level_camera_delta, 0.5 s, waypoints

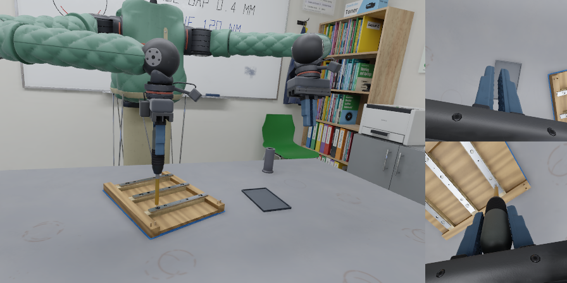R -120 170 617, 0 100 0, 33 0 -95, 31. L 279 96 725, 7 95 -29, -97 -1 -26, 8. Camera 362, 2 23 97, 100 -7 0

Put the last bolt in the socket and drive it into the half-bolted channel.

R500499500501500499469 L572449484532499508501
